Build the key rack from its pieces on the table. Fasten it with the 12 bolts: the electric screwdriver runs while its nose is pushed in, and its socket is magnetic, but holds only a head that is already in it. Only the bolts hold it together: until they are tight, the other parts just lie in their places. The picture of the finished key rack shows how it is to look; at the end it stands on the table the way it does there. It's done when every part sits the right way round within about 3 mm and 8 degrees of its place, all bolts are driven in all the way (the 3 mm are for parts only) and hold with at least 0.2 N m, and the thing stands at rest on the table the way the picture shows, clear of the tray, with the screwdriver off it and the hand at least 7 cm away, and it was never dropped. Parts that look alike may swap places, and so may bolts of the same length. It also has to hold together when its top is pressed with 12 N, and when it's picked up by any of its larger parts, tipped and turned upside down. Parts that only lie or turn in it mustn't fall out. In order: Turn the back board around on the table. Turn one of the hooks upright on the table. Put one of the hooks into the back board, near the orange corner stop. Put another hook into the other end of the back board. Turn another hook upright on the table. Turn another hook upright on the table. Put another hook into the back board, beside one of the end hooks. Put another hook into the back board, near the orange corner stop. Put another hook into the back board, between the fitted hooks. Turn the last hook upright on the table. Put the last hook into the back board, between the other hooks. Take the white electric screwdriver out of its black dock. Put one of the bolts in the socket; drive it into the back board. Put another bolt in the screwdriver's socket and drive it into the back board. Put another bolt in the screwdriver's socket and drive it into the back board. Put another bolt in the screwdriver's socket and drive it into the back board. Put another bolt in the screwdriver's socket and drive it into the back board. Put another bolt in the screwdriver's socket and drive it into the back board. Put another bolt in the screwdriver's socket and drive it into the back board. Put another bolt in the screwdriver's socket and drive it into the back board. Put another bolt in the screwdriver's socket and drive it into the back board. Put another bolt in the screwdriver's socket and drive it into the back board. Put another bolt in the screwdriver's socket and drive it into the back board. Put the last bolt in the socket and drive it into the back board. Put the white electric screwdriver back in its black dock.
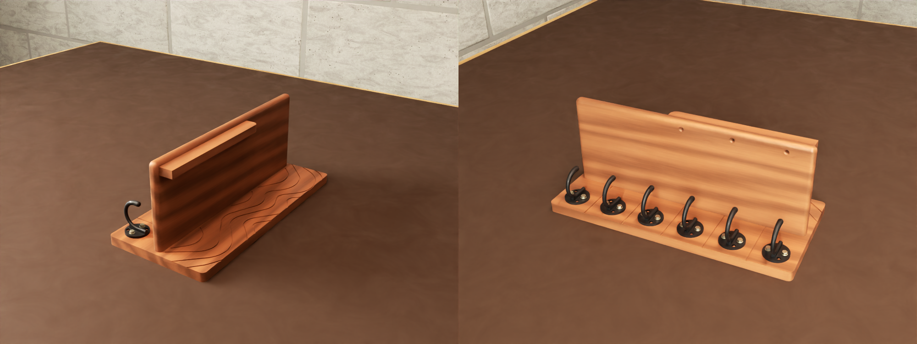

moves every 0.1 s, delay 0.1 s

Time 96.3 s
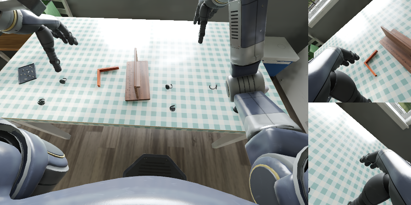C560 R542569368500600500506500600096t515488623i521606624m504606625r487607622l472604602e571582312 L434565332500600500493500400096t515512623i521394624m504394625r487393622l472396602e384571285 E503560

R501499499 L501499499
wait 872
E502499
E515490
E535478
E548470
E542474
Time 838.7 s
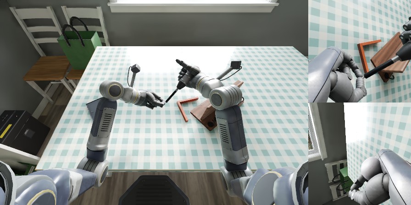C553 R527583365427479565530575558000t516521624i521527614m506542576r490538574l478537573e572628263 L513613333588535467493440420000t518462606i519450608m507456566r490458559l479459553e445629271 E500553

Lt500503500i500498500
Lt500504500i500496500
Lt500509500i499488500m500500502r500500502l500500502
Lt500505500m500501505l500500503
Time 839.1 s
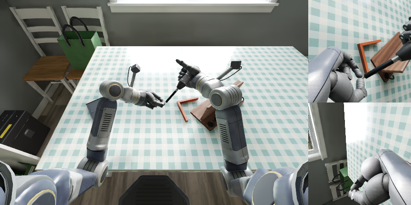C553 R527583365427479565530575558000t516521624i521527614m506542576r490538574l478537573e572628263 L513613333588535467493440420000t518465606i519447608m507456566r490458559l479459553e445629271 E500553

Lt500502500i499493500m499500506
Lm499500505r500500502
Ll500500502
R500498499 L498501498r500500502
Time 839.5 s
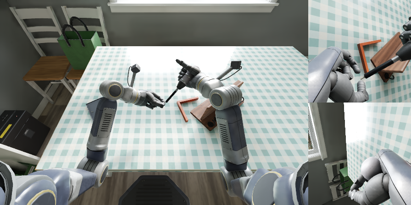C553 R527583365427479565530575558000t516521624i521527614m506542576r490538574l478537573e572628263 L513613333588535467493440420008t518469606i518437608m506456572r490458561l478459556e445629271 E500553

R504494502 L494505495m500500501r500500502
R509490503 L488509494r500500502l500501501
R516491497500499499500 L477511495502502503500
R521493489501498498500 L467511497503504507500r500501501
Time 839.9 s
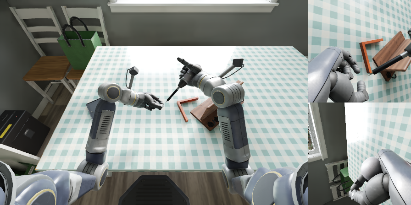C553 R529581366427479565530575558000t516521624i521527614m506542576r490538574l478537573e574627265 L510615332588535467493440420008t518469606i518437608m506457574r490459564l478460558e445630268 E500553

R527492486503496496500e510500489 L459510500505505510500r500501501l501501501
R531492486504494494500 L455510503506505512500t500498500i500501500r500501501
R532493489505492492500 L454510505507506513500t500497499i500503499m500500499l501500500
R530494492506490491500 L453509505507507513500i500504498m500500497r500500497l500500497
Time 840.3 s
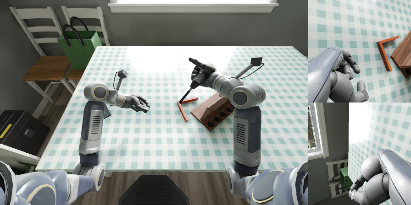C553 R541578361423480560531571563000t516521624i521527614m506542576r490538574l478537573e577627261 L493621333580549464496445416007t518469606i518437608m506457574r490460565l479461559e442630267 E500553

R529496493507490491500 L452509504507507513500t500498499m500500497
R528497492508490492500 L453508504507506513500t500498499m500500497r500500497
R528498491509489492500e515495496 L455507505508506513500i500501500m500500497r500500497l500499498
R529499491509489491500 L457507506509506512500t500499500i500501500m500500497l501499498
